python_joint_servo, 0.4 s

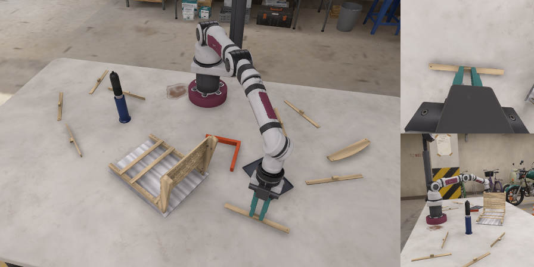R joints -28 76 34 -29 72 25, 555 256 30, 20 -6 -98, -23 -97 1, 17. Camera 993 191 765, -69 -16 -70, -22 98 -1
arm.servo_j([-0.490, 1.324, 0.590, -0.508, 1.262, 0.435])
arm.gripper.move(0.017)

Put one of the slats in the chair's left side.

arm.servo_j([-0.491, 1.298, 0.593, -0.516, 1.291, 0.422])
arm.gripper.move(0.013)
